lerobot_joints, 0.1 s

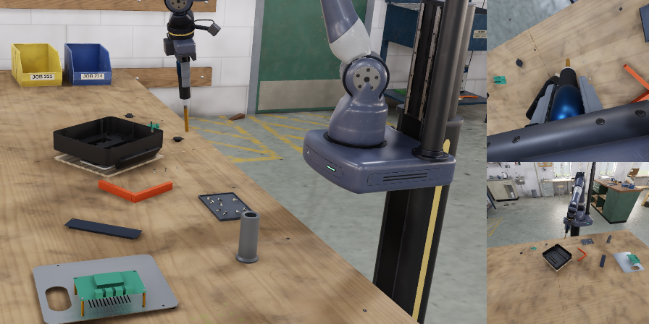R joints 26 34 81 -15 70 -15, 447 -247 259, -17 -18 -97, 8 98 -20, 34. Torso joints 528. Base. Camera 1024 1420 664, -39 -86 -33, -92 39 8
{"j1.pos": 25.9, "j2.pos": 33.7, "j3.pos": 80.7, "j4.pos": -14.6, "j5.pos": 70.5, "j6.pos": -14.8, "grip.pos": 31, "t1.pos": 527.6, "forward.pos": 0.0, "left.pos": 0.0, "turn_left.pos": 0.0}

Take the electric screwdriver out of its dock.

{"j1.pos": 30.7, "j2.pos": 32.8, "j3.pos": 81.0, "j4.pos": -4.6, "j5.pos": 67.7, "j6.pos": -26.9, "grip.pos": 0, "t1.pos": 527.7, "forward.pos": 0.0, "left.pos": 0.1, "turn_left.pos": 0.0}
